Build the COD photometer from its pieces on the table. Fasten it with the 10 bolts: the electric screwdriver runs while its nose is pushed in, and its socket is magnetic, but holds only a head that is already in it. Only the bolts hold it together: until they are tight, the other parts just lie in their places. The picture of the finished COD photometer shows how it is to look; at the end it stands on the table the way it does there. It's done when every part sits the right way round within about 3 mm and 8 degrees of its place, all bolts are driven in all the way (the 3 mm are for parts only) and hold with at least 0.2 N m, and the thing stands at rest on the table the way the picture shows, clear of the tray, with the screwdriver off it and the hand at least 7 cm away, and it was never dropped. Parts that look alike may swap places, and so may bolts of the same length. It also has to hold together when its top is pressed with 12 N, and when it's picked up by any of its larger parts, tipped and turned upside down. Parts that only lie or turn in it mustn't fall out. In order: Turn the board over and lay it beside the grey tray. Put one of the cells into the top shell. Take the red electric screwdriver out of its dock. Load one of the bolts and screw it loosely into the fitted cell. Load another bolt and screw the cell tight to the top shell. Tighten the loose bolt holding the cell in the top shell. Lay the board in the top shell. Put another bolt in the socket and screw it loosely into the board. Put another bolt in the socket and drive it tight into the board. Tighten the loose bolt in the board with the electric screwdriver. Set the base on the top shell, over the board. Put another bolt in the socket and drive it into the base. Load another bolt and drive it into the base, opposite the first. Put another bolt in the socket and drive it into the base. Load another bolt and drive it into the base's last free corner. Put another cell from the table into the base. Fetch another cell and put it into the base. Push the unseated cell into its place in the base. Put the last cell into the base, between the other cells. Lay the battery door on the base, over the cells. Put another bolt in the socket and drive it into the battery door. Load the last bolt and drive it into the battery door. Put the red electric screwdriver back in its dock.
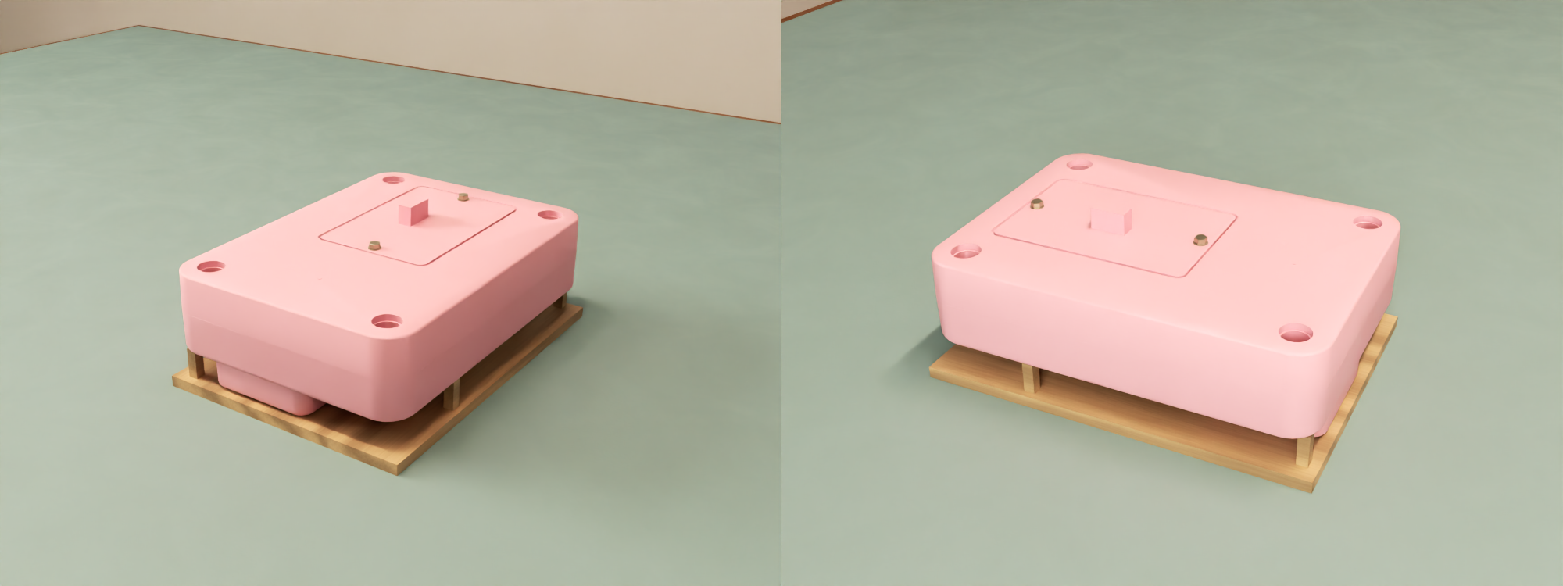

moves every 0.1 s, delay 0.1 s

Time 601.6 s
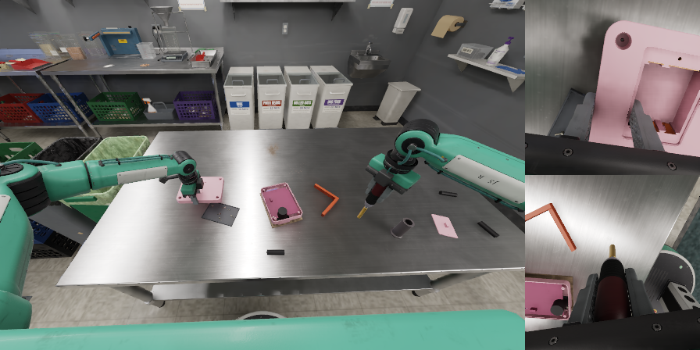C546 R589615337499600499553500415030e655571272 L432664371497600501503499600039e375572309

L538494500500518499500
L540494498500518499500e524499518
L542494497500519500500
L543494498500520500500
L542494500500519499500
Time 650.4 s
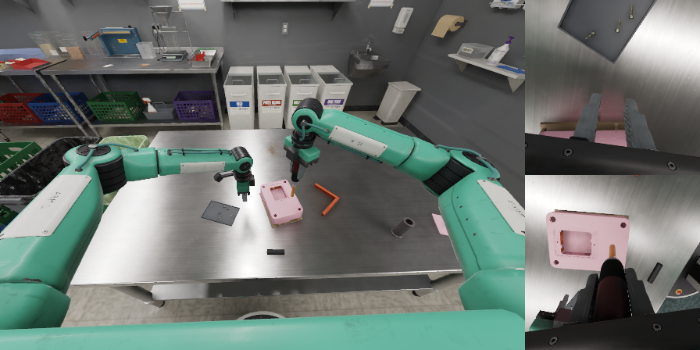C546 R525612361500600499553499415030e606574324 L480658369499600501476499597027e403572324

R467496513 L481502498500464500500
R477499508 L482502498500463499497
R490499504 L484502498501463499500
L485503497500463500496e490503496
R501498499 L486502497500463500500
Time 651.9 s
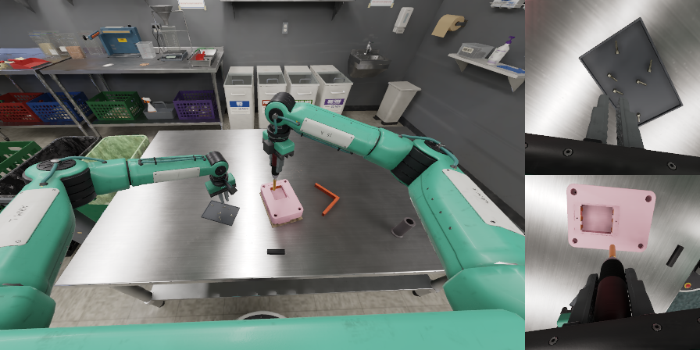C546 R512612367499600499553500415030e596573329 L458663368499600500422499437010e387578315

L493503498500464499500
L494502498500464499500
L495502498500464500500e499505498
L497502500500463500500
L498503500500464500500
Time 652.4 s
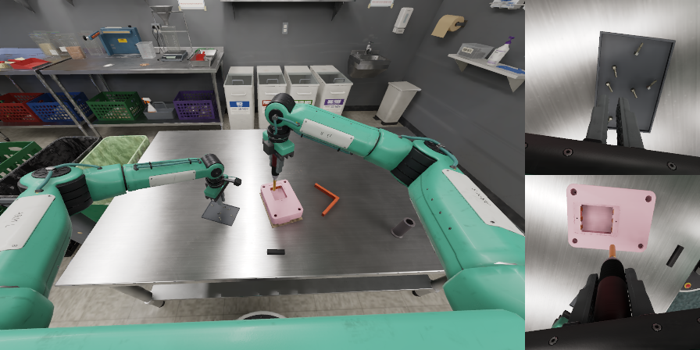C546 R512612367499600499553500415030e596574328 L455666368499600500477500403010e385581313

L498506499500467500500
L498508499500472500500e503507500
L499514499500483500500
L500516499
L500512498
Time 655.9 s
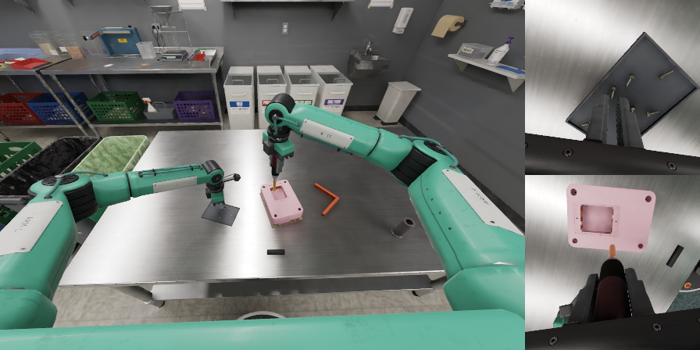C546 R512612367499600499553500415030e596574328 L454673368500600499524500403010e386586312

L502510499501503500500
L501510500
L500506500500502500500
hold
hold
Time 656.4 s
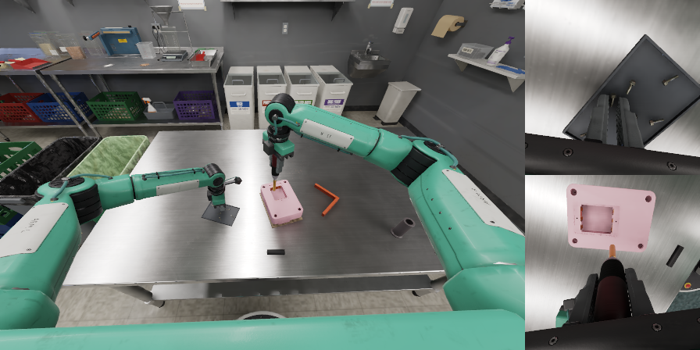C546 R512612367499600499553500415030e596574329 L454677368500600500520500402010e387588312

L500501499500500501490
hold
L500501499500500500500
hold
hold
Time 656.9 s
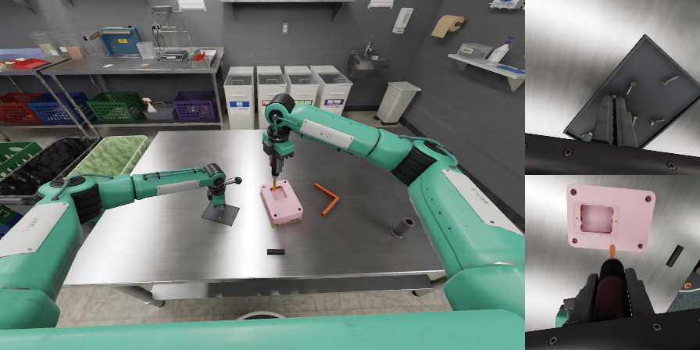C546 R512612367499600499553500415030e596574329 L454677368500600500520500402002e387588313

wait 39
L500499499
L501489499501501500500
L502480499502505500500e497489503
L503481499505516500500
L505489498507527500500
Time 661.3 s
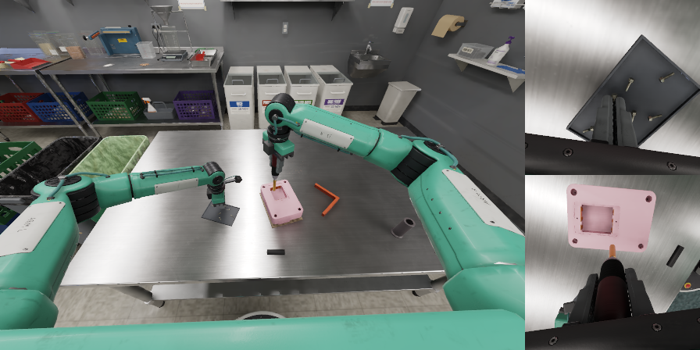C546 R512612367499600499553500415030e596574328 L455672368500600502515502401002e385584312

L507493497509533501500
L508495497510534502500e497493499
L507496497510535503500
L507496498510535503500
L507496498511534505500e497493500
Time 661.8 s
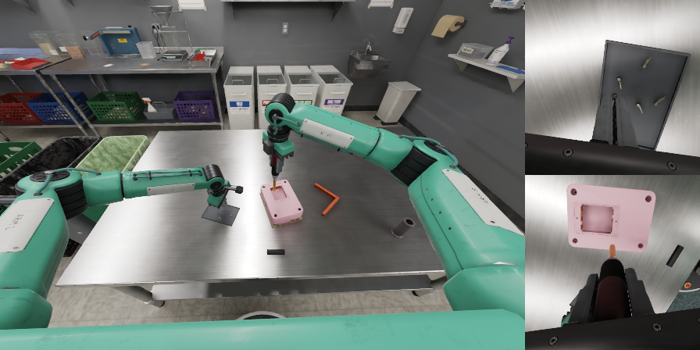C546 R512612367499600499553500415030e596574329 L458670367503598518455517412002e382581311

L507495499511534506500
L507495498511534507500
L507495497512533508500e499491502
L506495497512533510500
L506495497512533511500
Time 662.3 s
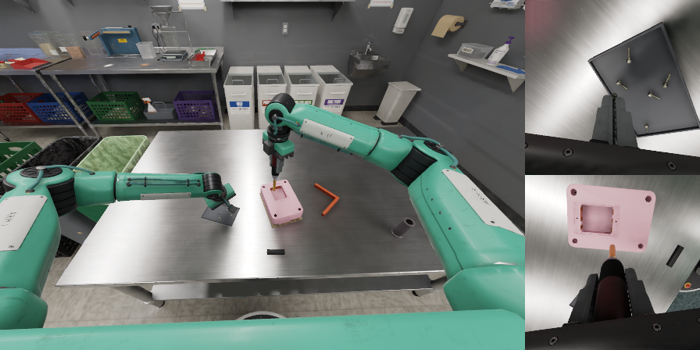C546 R512612367499600499553500415030e596574329 L462667367507593535411522459002e381575312

L507495497512532512500e503490504
L508494498513531513500
L508494498513531514500
L508494498513530515500e508489507
L508495497514530516500
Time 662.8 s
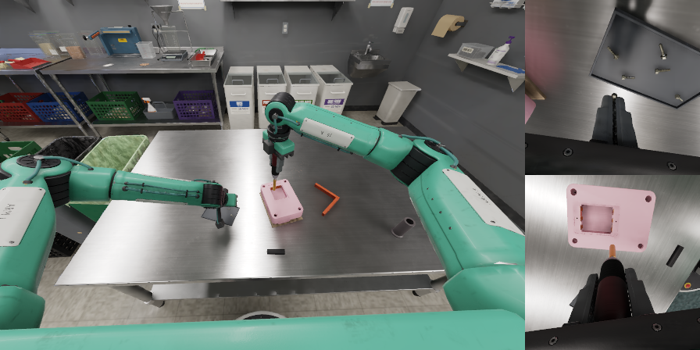C546 R512612367499600499553500415030e596573329 L465665366511586550402502519002e383570314

L508495497514529518500
L507495496514528519500
L508494497514528519500e507499504
L507494497514527520500e502508500
L506495497515526521500e500511499
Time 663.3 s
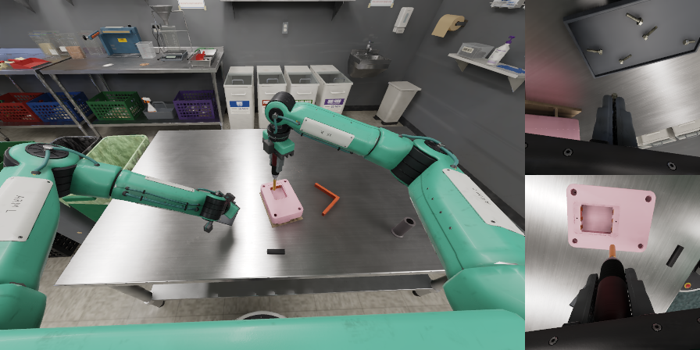C546 R512612367499600499553500415030e596574329 L469663365515575564430462561002e386569316

L506495498516525522500e501512499
L507494498516524523500e502512499
L508493497516523524500e503511500
L507494496515522525500e503511500
L507493497516521525500e503511500
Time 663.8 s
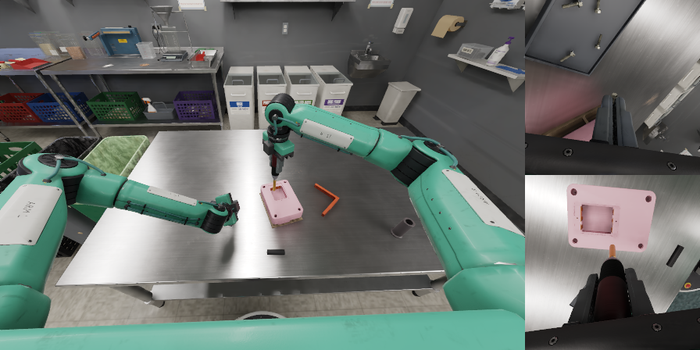C546 R512612367499600499553500415030e596574329 L473660364517562576484426565002e387574316

L507493497516520526500e505510501
L507494496516519527500e504514500
L508494496516518527500e503515498
L508495496516517528500e503516498
L507494496517516529500e506512500
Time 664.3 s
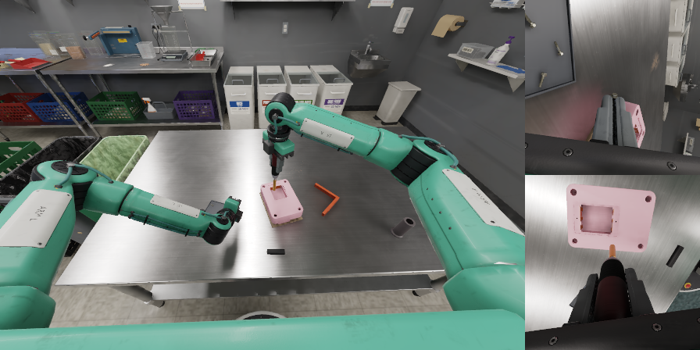C546 R512612367499600499553500415030e596574329 L476658363519548586542417537002e388581315

L507495496517515529500e506512501
R498498499 L507493497517514529500e506511500
R487498498 L507494496517513530500e507512501
R474497496 L507493496517512531500e505514499
R460497494 L506494496517510531500e504517497
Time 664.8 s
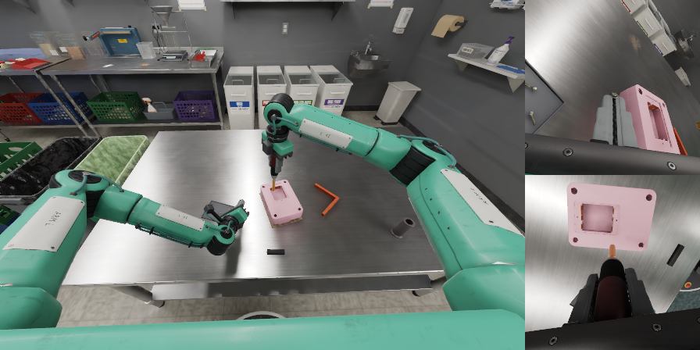C546 R509612367499600499553500415030e591574330 L480654361521532593585448499002e391587315

R450495494 L506493496517509530500e504516496
R448495495 L506494498516507528500e507510499
R454497496 L507496503514506524500e507508500
R470502497 L507499511508504515500e504509499
R486507498 L506501515503501506500
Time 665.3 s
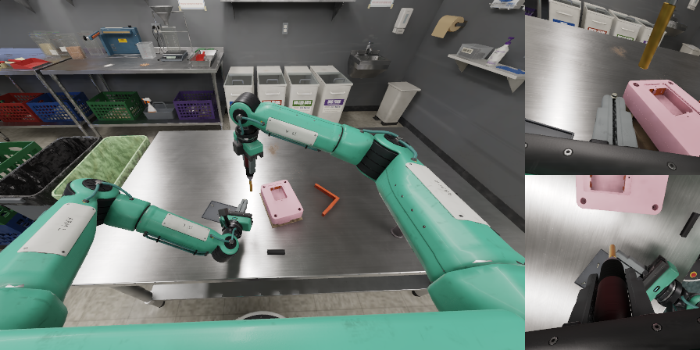C546 R485611365500600499553499415030e571573334 L483653362522516596598498478002e394594314

R496504499 L503500511
R500500499
hold
hold
hold
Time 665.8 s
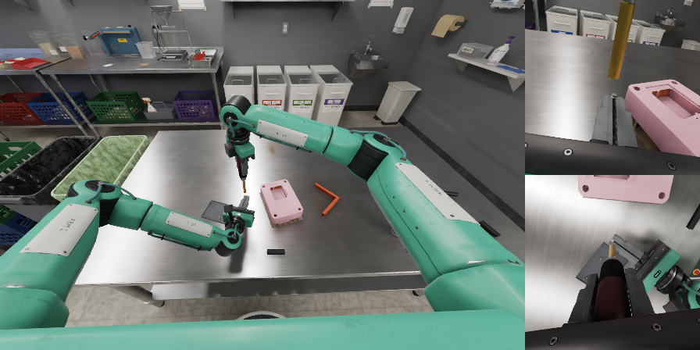C546 R483613364499600499553500415030e570573334 L484652366522516596598500478002e395593314

hold
hold
L501499499
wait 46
R501500499
R503505499
R505510500
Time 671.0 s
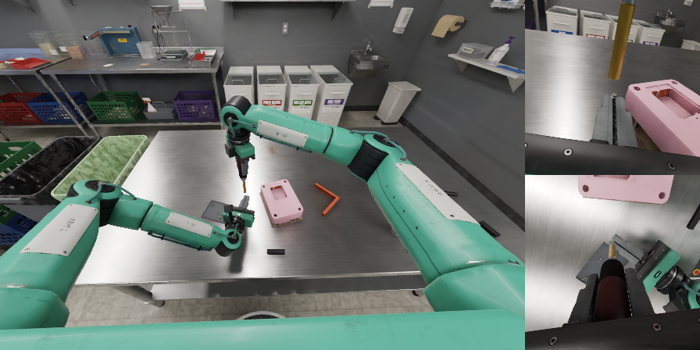C546 R483614365499600499553500415030e570574334 L484652366522516596598500478002e395593314

R505511500
R504509500
hold
hold
hold
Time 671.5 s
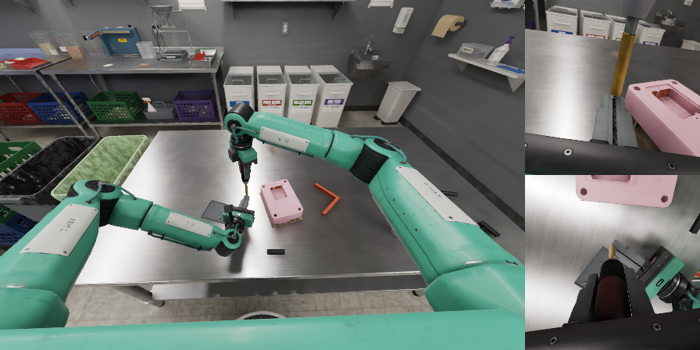C546 R484618365499600499553500415030e571576334 L484652366522516596598500478002e395593314

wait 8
R500500499
R500501499
R500502499
R501504499
R501506499
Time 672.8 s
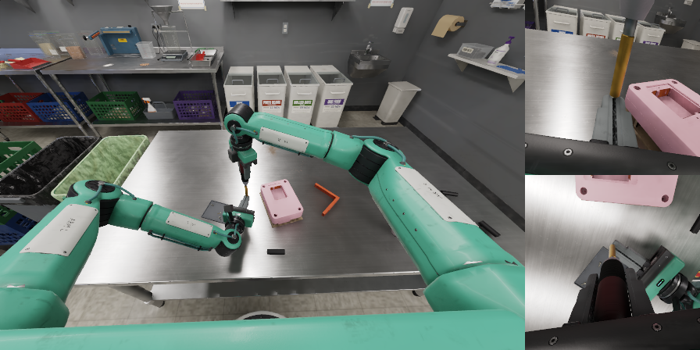C546 R484619365499600499553500415030e571576333 L484653366521516596598500478002e395593314

R501508499
R501507499
hold
R501500499
R501496499
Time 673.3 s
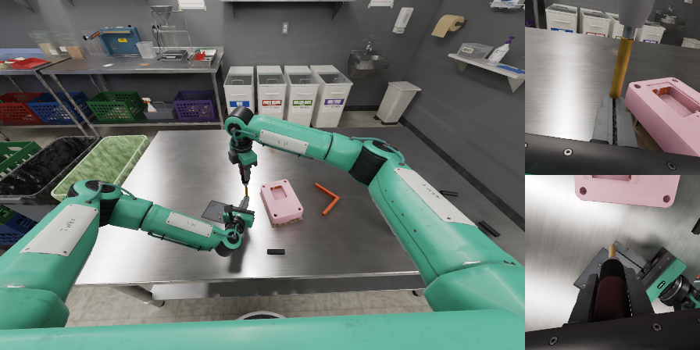C546 R484620365499600499553500415030e571577333 L484653365522517596598500478002e395593314

R501496499
R501498499
hold
hold
R501500498
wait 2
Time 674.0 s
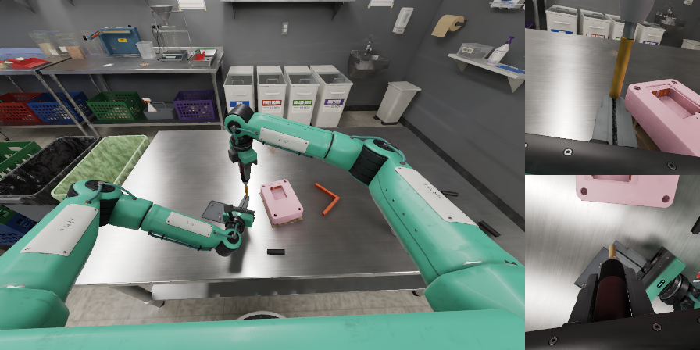C546 R484619365499600500553500415030e572576333 L484653366522516596598500478002e395593314

hold
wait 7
L500498499501500500514
L500498499501500500512
hold
hold
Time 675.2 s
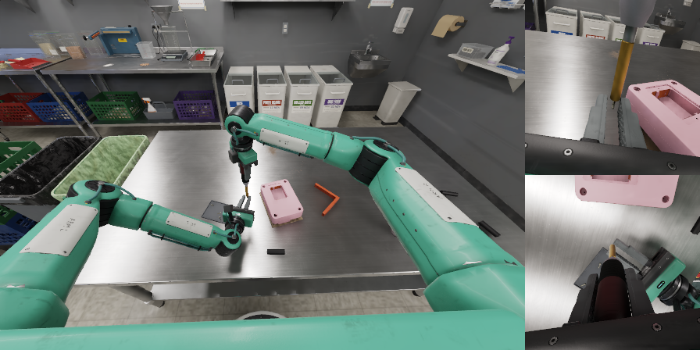C546 R485620365499600499553500415030e572577333 L484652366522515596598500478014e395593314

hold
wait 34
R502491499
R503481500
R513478507
R525484515 L501499499
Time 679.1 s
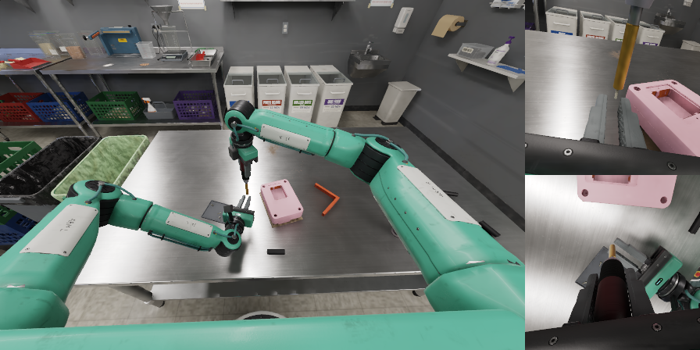C546 R486614366499600499553500415030e573574334 L484652366522515596598500478014e395593314

R536490524 L511498498498502501500
R542494529500499500500 L524496496495505502500
R546498530 L538494492492508503500
R546504529 L548494488490511504500
R543509528 L553494486489512504500e529484517
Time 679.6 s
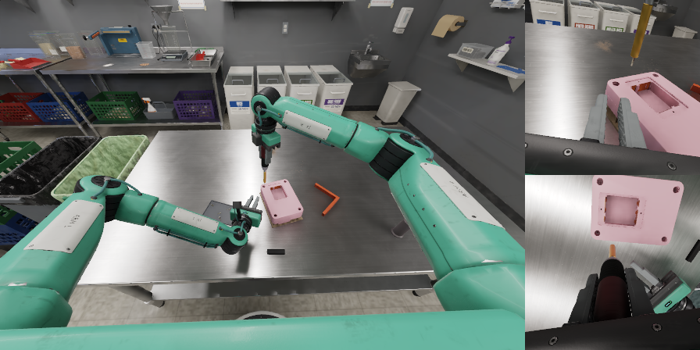C546 R507613381499600499554500416030e586571332 L498651363531526592595501468014e401591318

R541513527 L554493487488512504500
R539515526 L545500492490510504500
R537516526 L532509498493507502500
R527516520 L518515503497504501500
R514517509 L509517505499502500500
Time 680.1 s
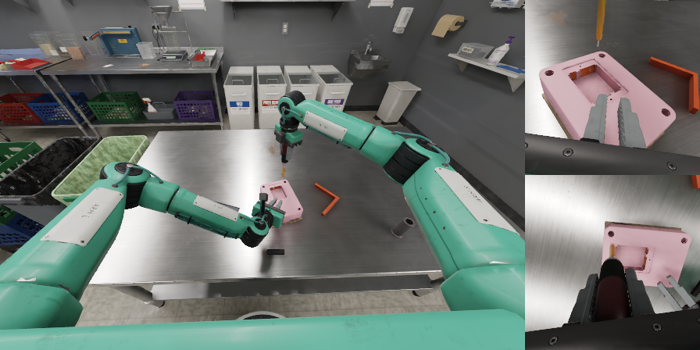C546 R526622395499600499553500415030e592574329 L518654361542541581589500454014e414587324

R504512501 L503513503
hold
R499499499 L499500499
hold
hold
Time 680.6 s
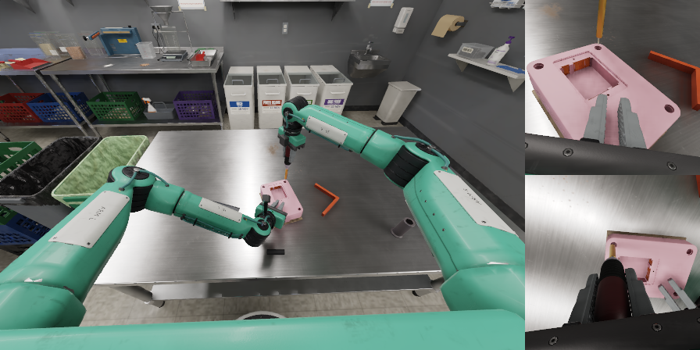C546 R528626396499600499554500416030e593576329 L519658362543541581588500453014e415590323

hold
R500498498
hold
hold
hold
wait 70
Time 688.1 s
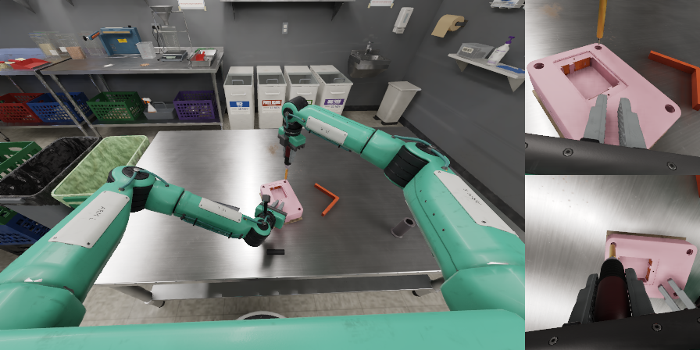C546 R528626396499600499554500416030e593576329 L519658362543541581588500453014e415590323

hold
hold
hold
hold
hold
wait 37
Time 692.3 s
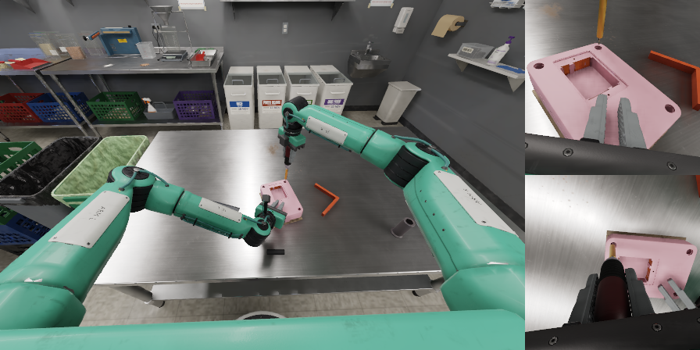C546 R528626396499600499554500416030e593576329 L519658362543541581588500453014e415590323

hold
hold
hold
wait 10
R499502498
R499507497
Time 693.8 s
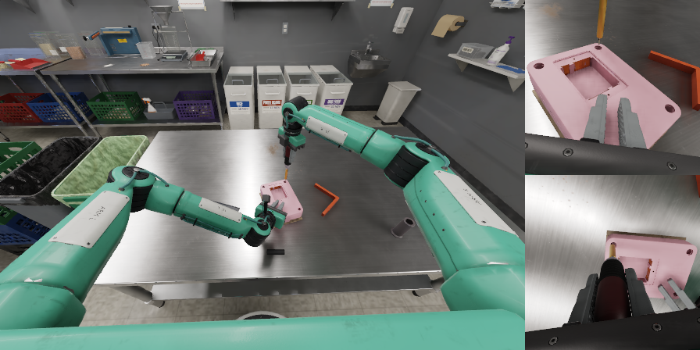C546 R528626396499600499553500416030e593576329 L519658362543541581588500453014e415590323

R499510497
R500509497
R500506498
hold
hold
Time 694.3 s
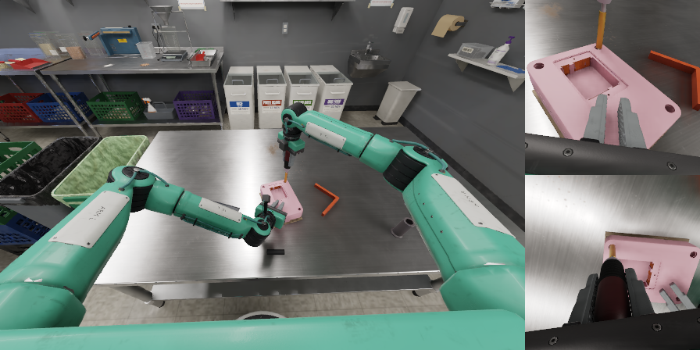C546 R528631395499600499554500416030e593578329 L519658362543541581588500453014e415590323

hold
hold
hold
hold
hold
hold
R499499498
R498498497
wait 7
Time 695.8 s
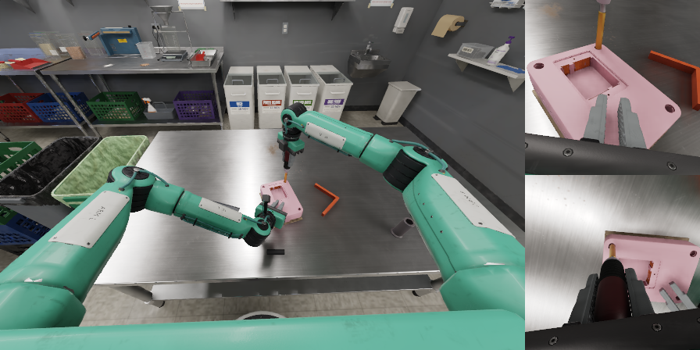C546 R527631395499600499554500416030e594578328 L519658362543541581588500453014e415590323

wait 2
R500499499
R499500499
R499501499
R499502499
R499503499
R499504498
R499505498
